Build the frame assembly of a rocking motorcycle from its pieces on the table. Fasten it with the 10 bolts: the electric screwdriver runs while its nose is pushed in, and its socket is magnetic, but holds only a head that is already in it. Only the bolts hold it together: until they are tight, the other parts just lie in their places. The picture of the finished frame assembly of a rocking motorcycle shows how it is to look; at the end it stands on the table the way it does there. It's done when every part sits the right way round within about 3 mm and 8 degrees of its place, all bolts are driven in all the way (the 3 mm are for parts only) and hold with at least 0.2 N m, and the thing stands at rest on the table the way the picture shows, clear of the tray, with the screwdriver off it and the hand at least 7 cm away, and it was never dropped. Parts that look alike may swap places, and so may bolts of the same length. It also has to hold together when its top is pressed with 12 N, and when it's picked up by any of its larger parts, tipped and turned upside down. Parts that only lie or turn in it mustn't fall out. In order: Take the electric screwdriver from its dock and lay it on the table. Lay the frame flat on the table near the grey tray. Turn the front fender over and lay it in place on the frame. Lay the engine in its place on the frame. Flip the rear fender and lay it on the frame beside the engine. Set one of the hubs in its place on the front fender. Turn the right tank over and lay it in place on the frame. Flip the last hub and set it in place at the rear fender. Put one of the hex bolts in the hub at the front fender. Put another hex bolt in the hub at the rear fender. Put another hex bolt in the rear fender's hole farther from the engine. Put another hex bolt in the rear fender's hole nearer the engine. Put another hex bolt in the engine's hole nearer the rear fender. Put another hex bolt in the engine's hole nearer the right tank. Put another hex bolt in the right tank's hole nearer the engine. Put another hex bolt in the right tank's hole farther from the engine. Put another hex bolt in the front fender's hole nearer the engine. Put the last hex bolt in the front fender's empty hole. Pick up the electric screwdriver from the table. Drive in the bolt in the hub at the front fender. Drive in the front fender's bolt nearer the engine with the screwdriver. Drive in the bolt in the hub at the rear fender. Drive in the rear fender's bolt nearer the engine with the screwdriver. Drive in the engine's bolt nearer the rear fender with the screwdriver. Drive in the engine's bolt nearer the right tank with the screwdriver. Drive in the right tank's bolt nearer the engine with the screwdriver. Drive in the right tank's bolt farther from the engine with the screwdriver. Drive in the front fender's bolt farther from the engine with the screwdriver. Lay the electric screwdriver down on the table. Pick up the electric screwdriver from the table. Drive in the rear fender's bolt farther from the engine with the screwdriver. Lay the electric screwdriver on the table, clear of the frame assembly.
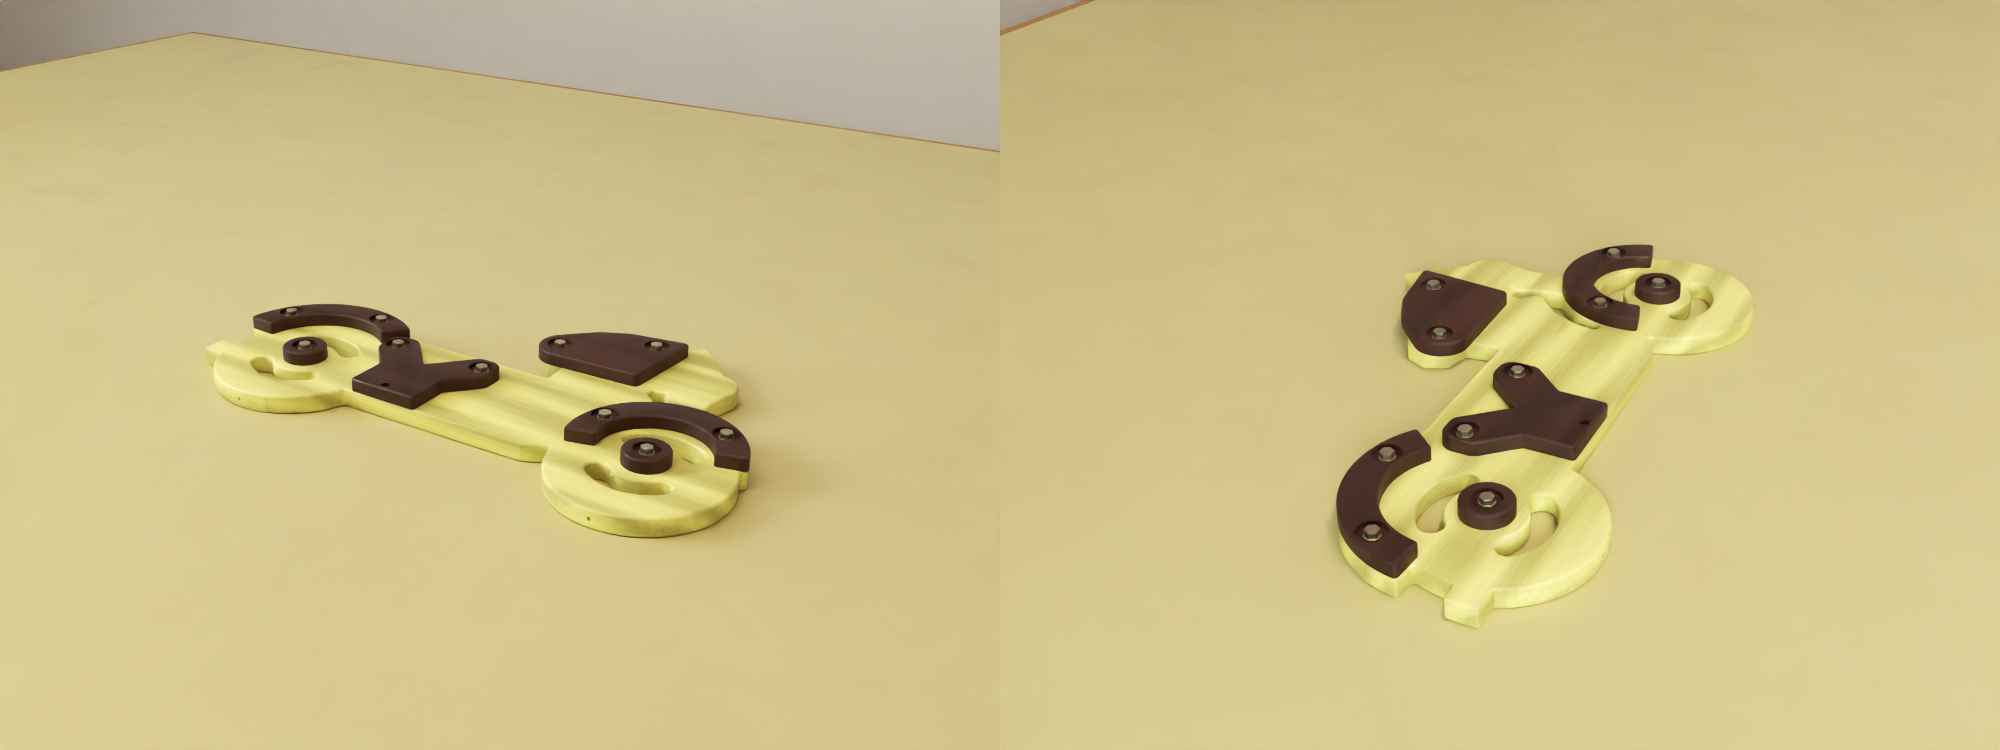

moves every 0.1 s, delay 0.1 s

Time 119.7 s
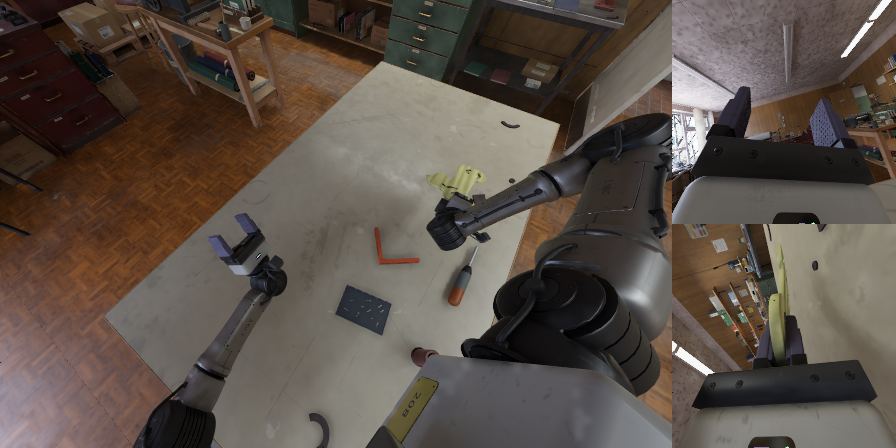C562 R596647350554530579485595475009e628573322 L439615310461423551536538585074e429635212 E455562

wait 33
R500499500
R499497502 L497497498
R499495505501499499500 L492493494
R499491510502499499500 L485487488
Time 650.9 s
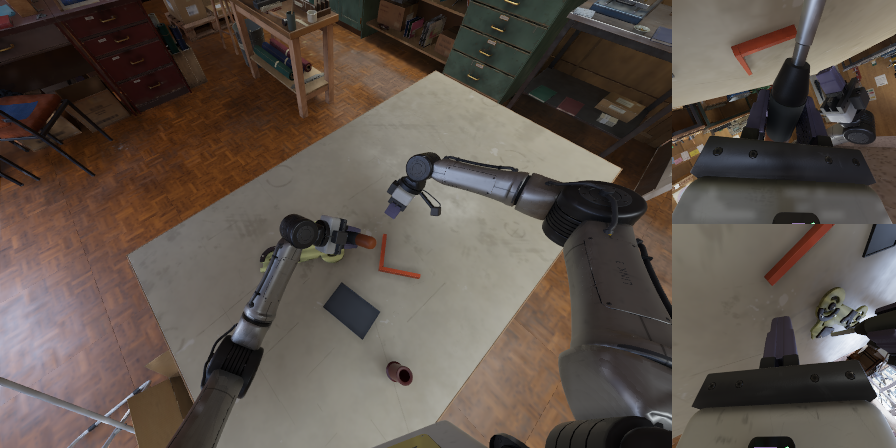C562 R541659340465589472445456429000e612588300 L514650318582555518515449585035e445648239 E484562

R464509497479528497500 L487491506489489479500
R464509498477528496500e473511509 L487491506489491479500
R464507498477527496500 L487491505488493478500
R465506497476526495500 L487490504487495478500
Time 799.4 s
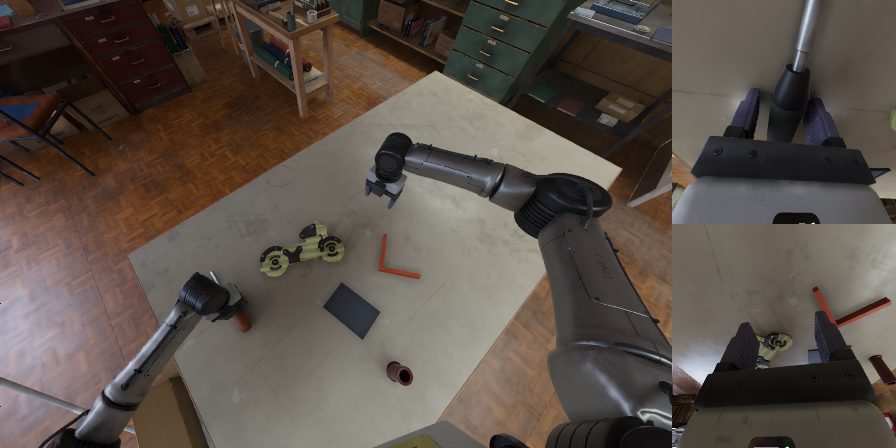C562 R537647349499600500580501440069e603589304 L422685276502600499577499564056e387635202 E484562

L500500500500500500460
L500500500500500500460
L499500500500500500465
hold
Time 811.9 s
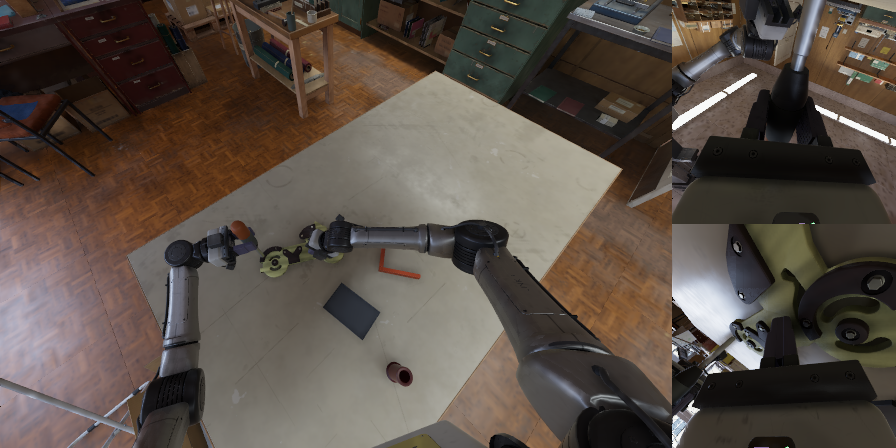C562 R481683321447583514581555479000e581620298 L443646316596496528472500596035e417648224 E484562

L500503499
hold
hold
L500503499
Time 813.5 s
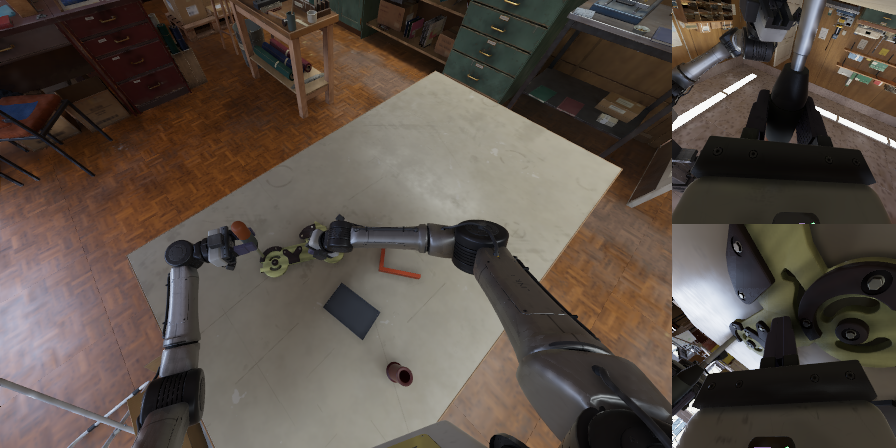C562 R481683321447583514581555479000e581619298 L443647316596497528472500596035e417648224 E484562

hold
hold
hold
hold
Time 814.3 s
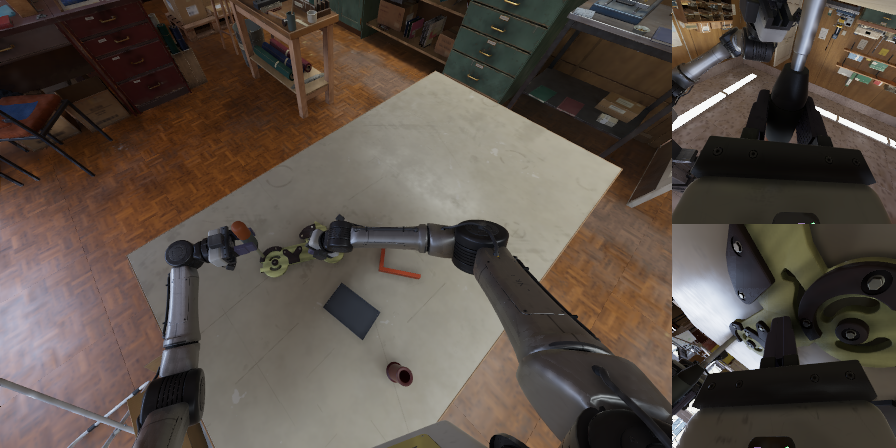C562 R481683321447583514581555479000e581619298 L443647316596497528472500596035e417648224 E484562

hold
L500503499
hold
hold
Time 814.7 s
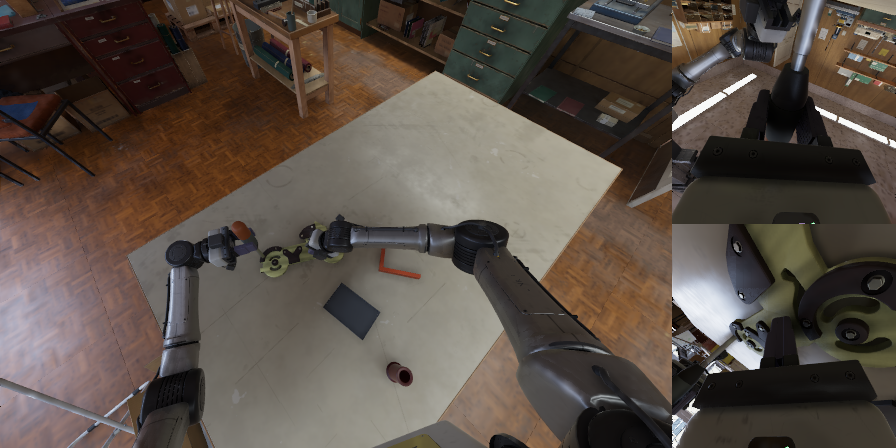C562 R481683321447583514581555479000e581619298 L443647316596497528472500596035e417648224 E484562

hold
L500503498
hold
hold
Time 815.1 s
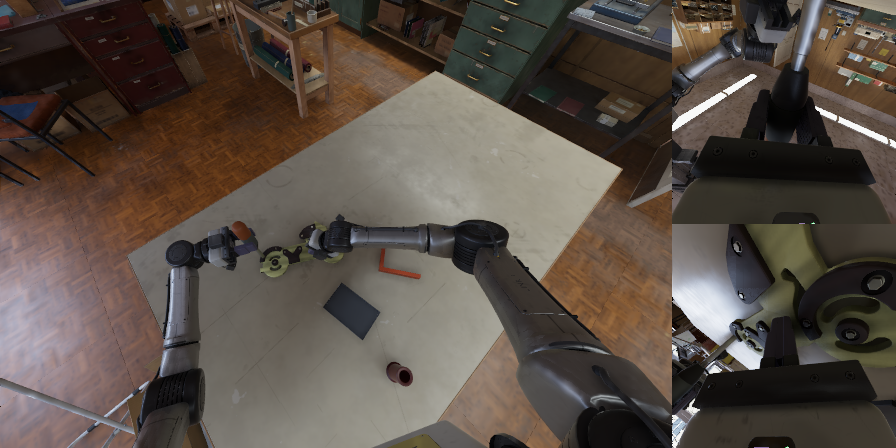C562 R481683321447583514581555479000e581619298 L443648316596497528472500596035e417649224 E484562

hold
hold
hold
L500503499
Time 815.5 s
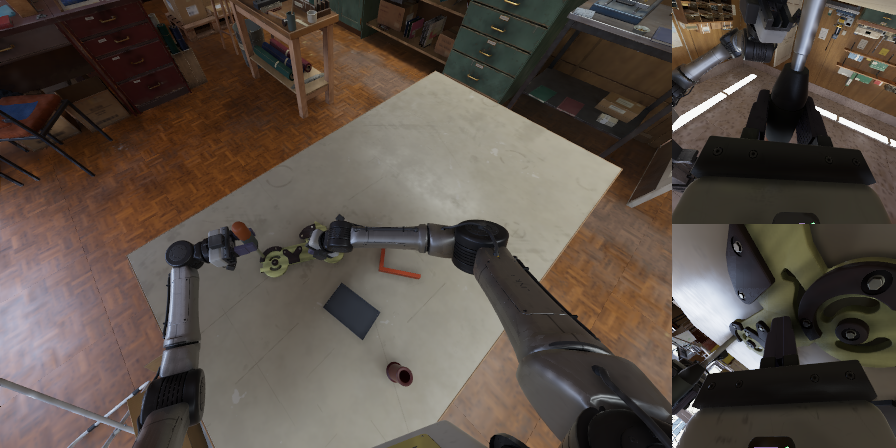C562 R481683321447583514581555479000e581619298 L443648316596497528472500596035e417649224 E484562

hold
hold
hold
hold
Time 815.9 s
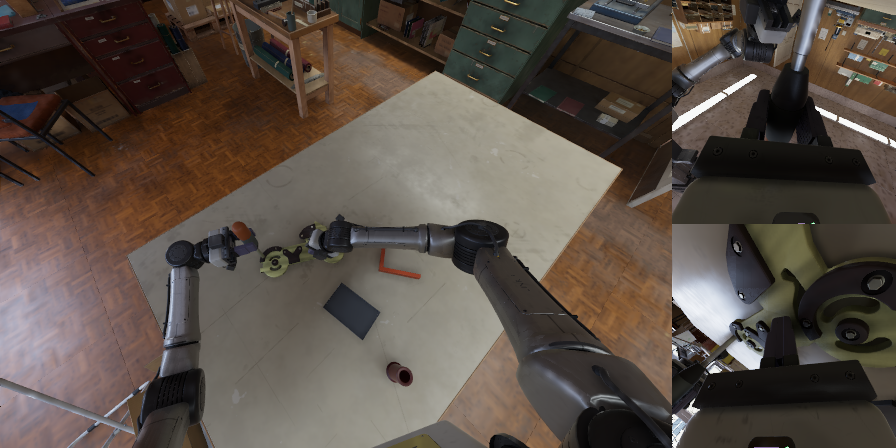C562 R481683321447583514581555479000e581619298 L444648316596497528472500596035e417649224 E484562

L500503499
hold
hold
L499503498
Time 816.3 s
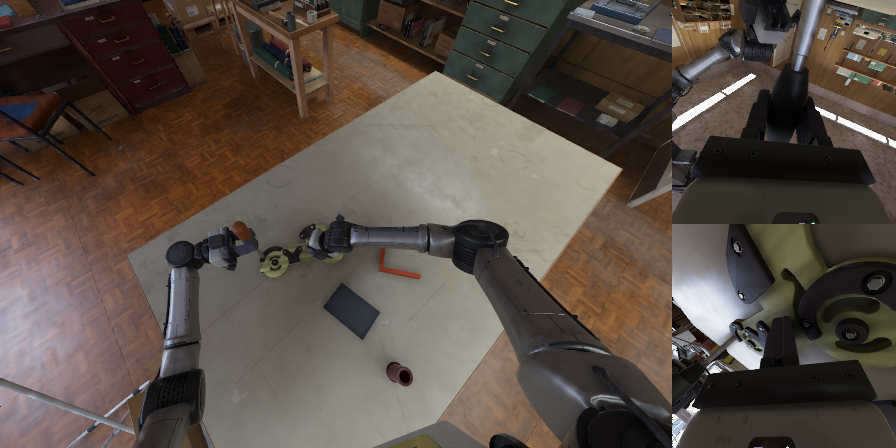C562 R481683321447583514581555479000e581619298 L444648316596497529471500596035e417649223 E484562

hold
L500503499
hold
hold
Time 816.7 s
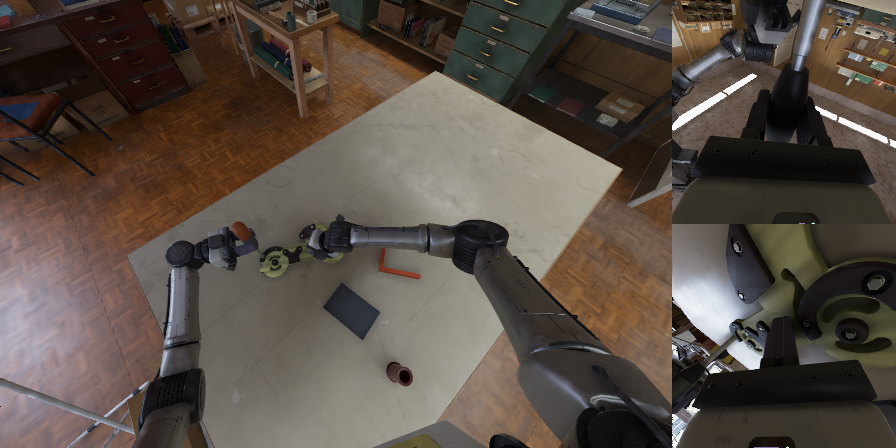C562 R481683321447583514581555479000e581619298 L443648316596497528472500596035e417649224 E484562

hold
hold
hold
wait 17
L500501499
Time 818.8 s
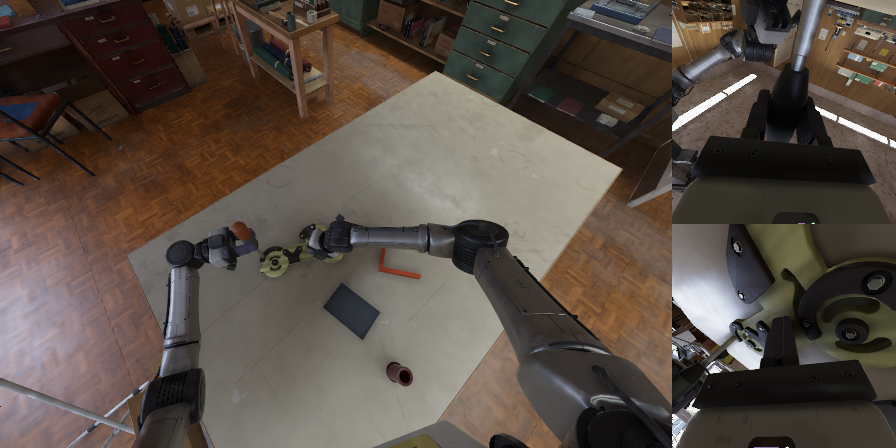C562 R481683321447583514581555479000e581619298 L444648316596497528472500596035e417648224 E484562

L500497499
L500492499
L499488499
L499485499
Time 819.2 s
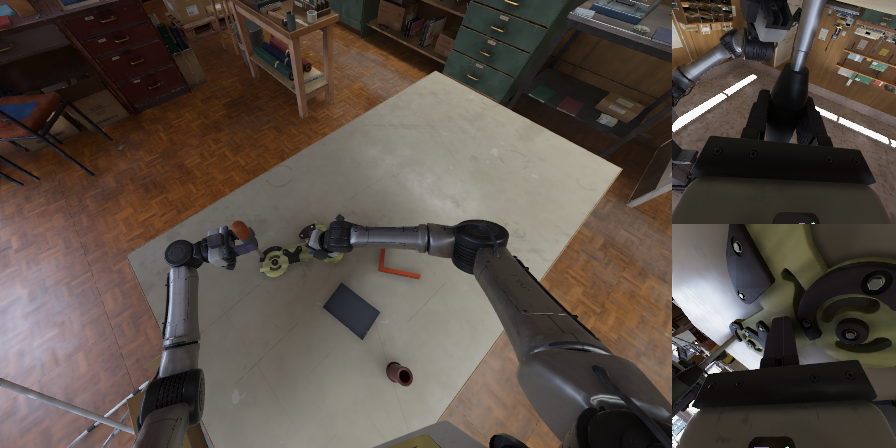C562 R481683321447583514581555479000e581619298 L444645316596497528472499596035e417648224 E484562

L499489499
R501510499 L499495497501500503500
R500507500 L497501494503501507500
R500503500 L495508488505502515500
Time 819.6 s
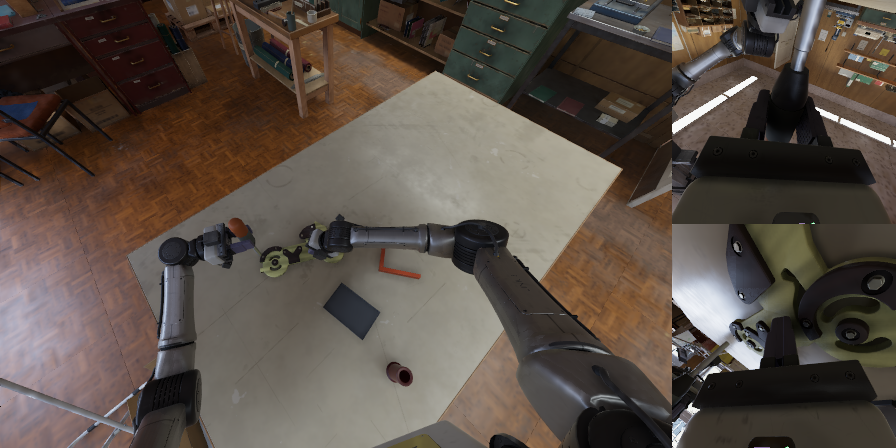C562 R481683321447583514581555479000e581619298 L443642315596500528472497596035e416648223 E484562

R500497501 L492513483507502522500
R501486501 L490515479510504527500
R504474503 L489517478511506529500
R515473510 L488518477510509530500
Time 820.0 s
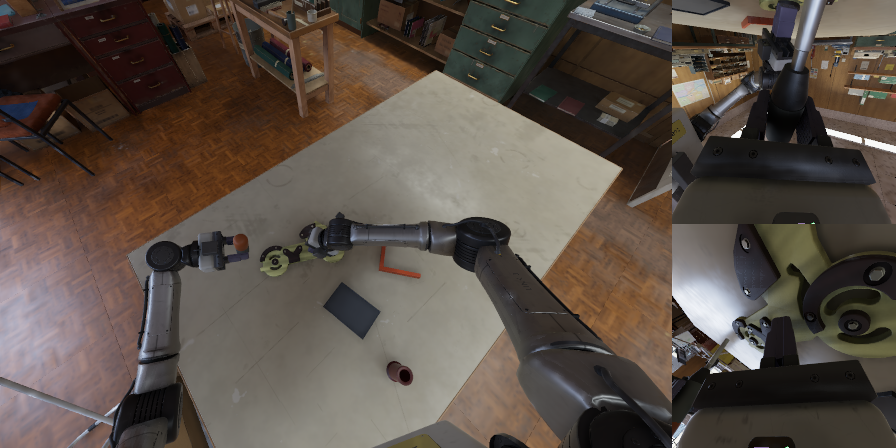C562 R481679322448584514581554478000e581618299 L440648307592529525481477596035e408647218 E484562

R526476517 L488518476508511530500
R533480519 L488518475507513530500
R534481520 L487518474507514530500
R535482519 L486517475506515530500
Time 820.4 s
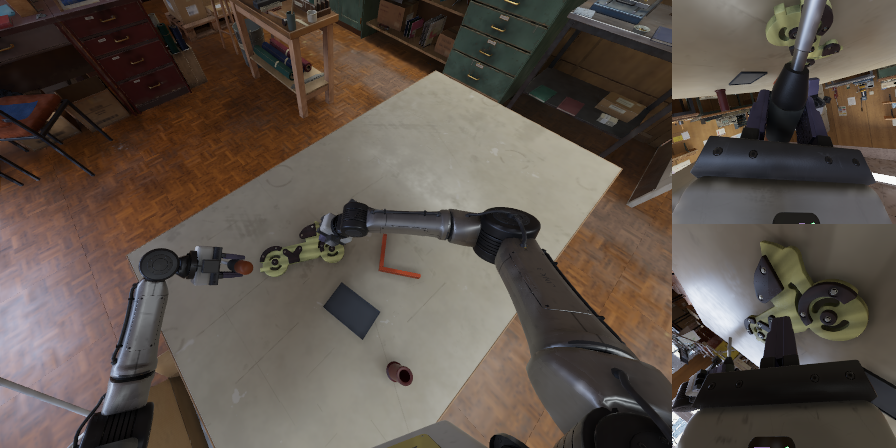C562 R494668329448584515581554478000e594609301 L433657296571568516515462591035e395641209 E484562

R535481519 L485516475505515530500
R536482520 L485515476504516529500
R535482521 L485515475502517529500
R535482519 L485515475500518528500
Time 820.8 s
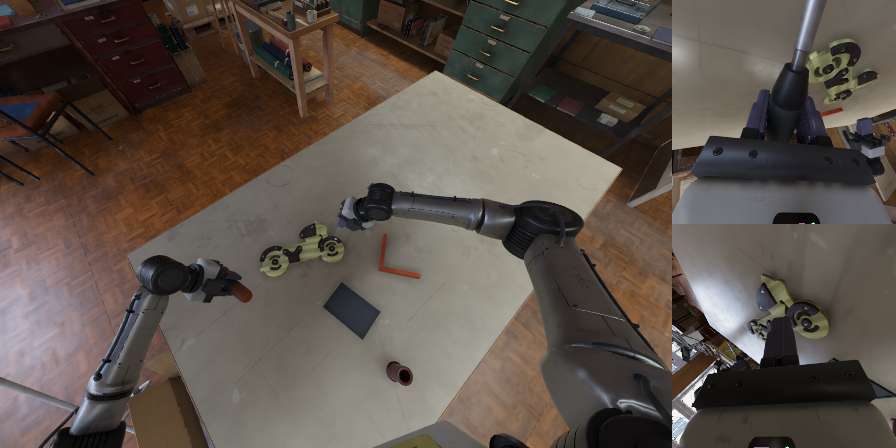C562 R508661337448584515581554478000e603603299 L428663286542590509547469583035e389636205 E484562

R535481518e523481494 L486516475497518526500
R535482518 L488520479496516521500
R535483519 L491523485497512516500
R531486518 L495524491498507509500
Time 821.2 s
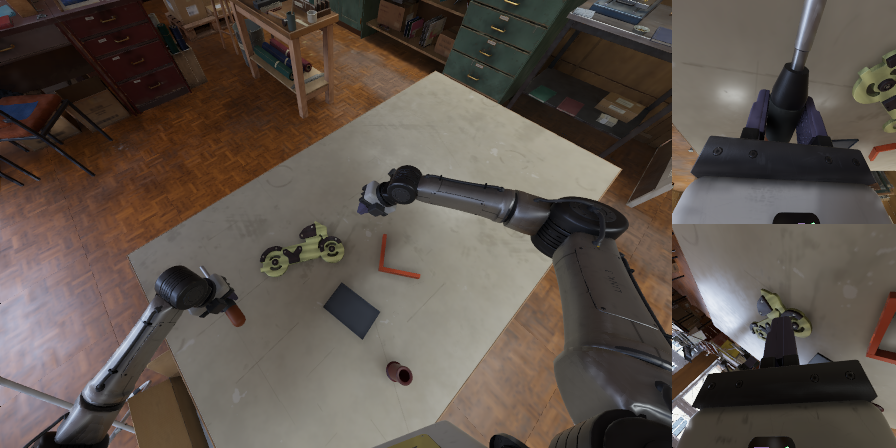C562 R523653344448584515581554478000e613596297 L422672277509600500573493568035e384632203 E484562

R526488515 L499522496499503504500
R518491511 L501518500
R512494508 L500513501
R505497503 L500507500
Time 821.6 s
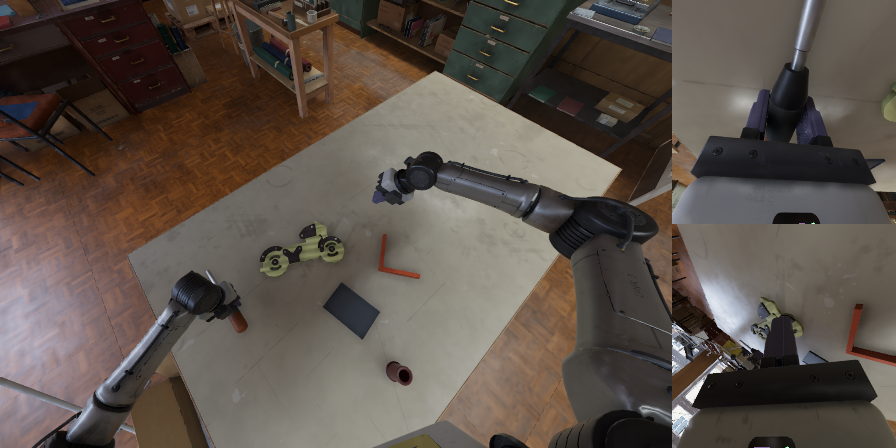C562 R533648350448584515581554478000e619592294 L421681275503600498576499565035e386633202 E484562

hold
R499500500
hold
hold
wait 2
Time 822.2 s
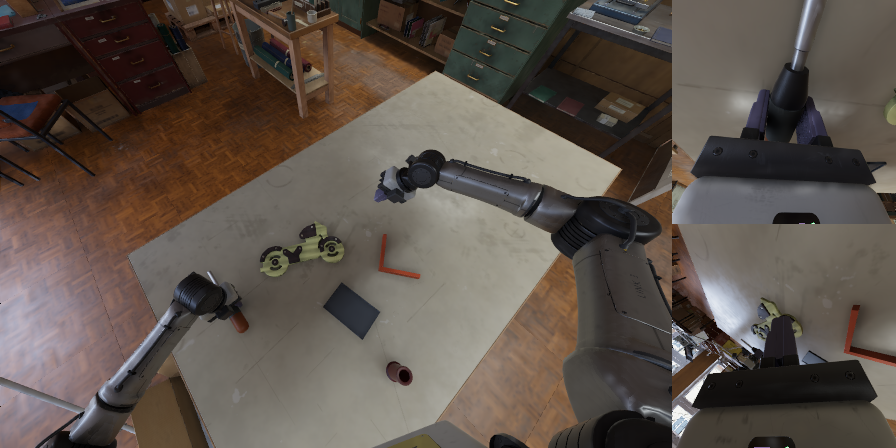C562 R534648351448584515581554478000e619592294 L421682275503600498576499565035e386634202 E484562

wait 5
L500501500
L500503500
L500504500
L499504501
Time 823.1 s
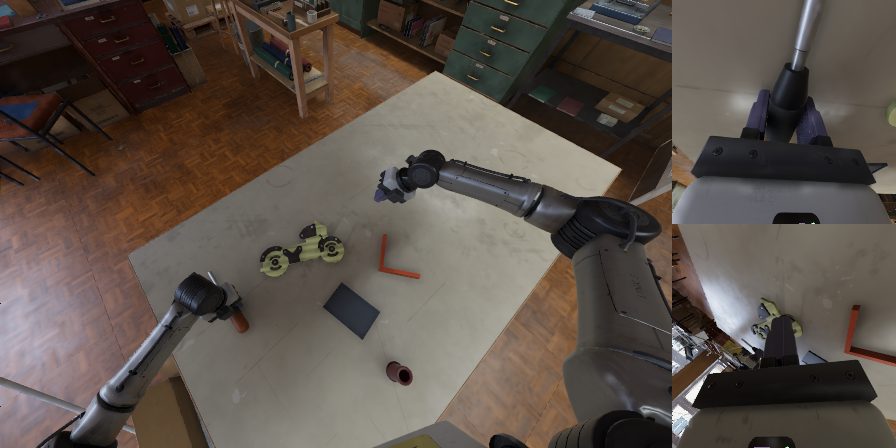C562 R534648351448584515581554478000e619592294 L421683275503600498576499565035e386634202 E484562

L499504501
L500503500
L500501500
hold
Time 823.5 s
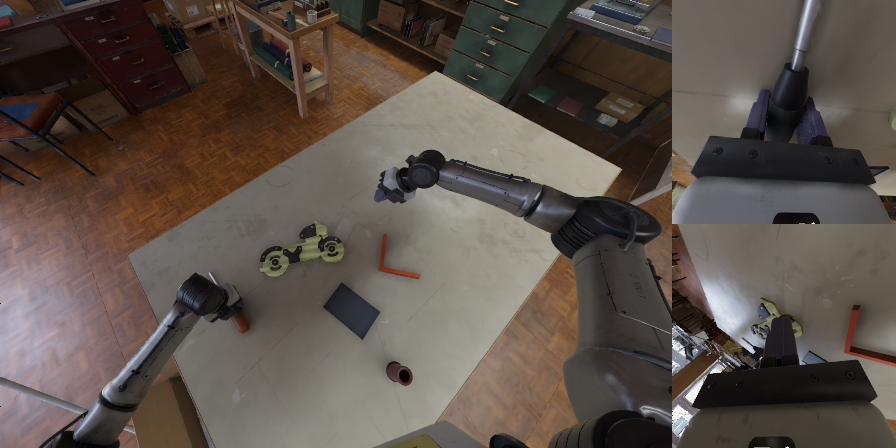C562 R534648351448584515581554478000e619592294 L421685275503600498576498565035e387635202 E484562

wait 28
R500500500500500500540 L500501500500500500515
R500500500500500500540
R500500500500500500540
R500500500500500500540
R500500500500500500540 L500499500
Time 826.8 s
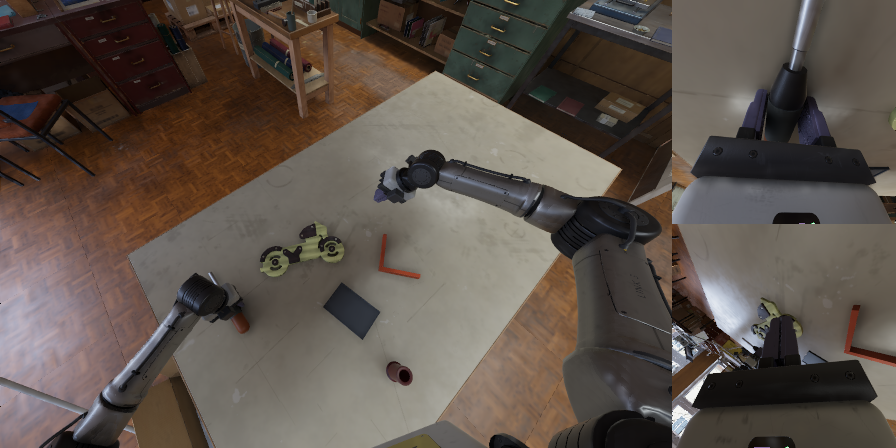C562 R534648351448584515581554478005e619592294 L421685275503600499576498565044e387635201 E484562

R500500500500500500540 L500494500
R500500500500500500540 L499486500
R500499500500500500533 L500474500
L500467500500500500510
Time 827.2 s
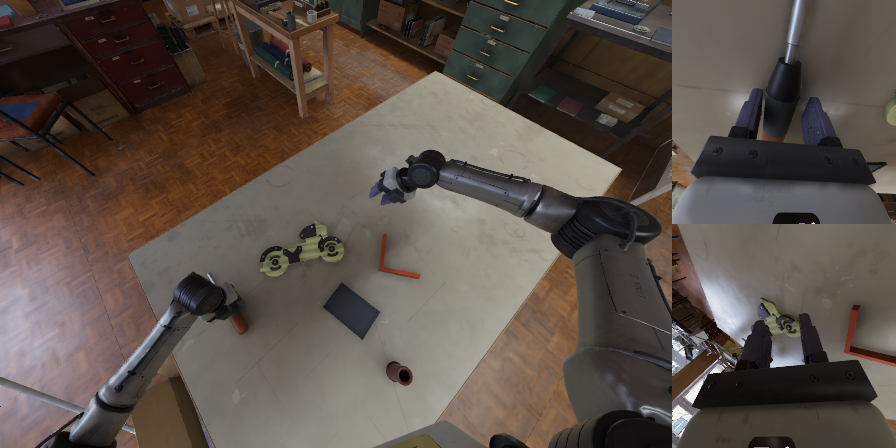C562 R534648351448584514581554478045e619592294 L421679275503600499576498565050e386633202 E484562

L501471500
L501481500
L501491500
hold
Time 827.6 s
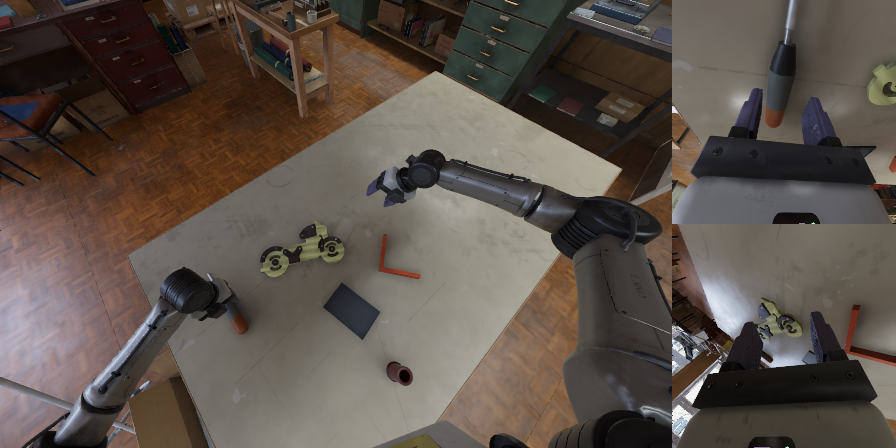C562 R534648351448584515581554478060e619592294 L421670275503600499576498565051e384631203 E484562

hold
hold
hold
hold
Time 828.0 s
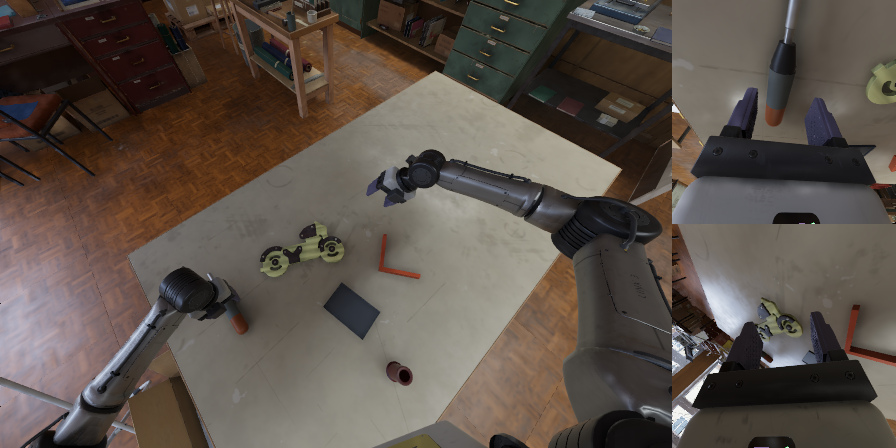C562 R534648351448584515581554478060e619592294 L421670275503600499576498565060e384631203 E484562

hold
hold
hold
hold
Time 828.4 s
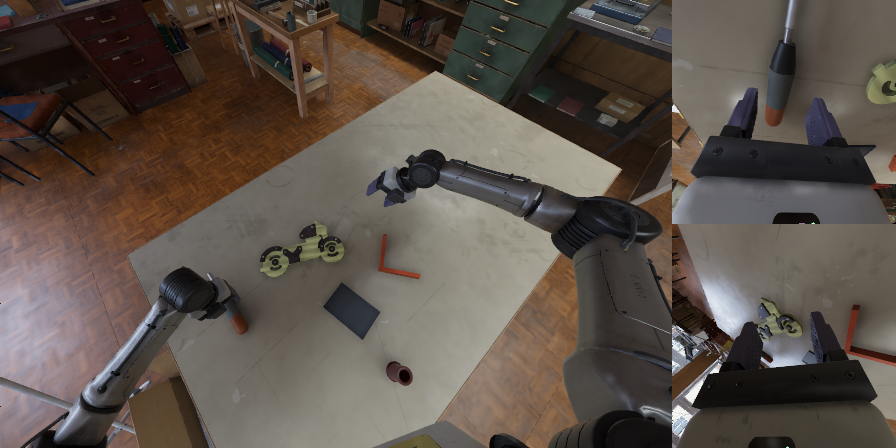C562 R534648351448584515581554478060e619592294 L421670275503600499576498565060e384631203 E484562

done
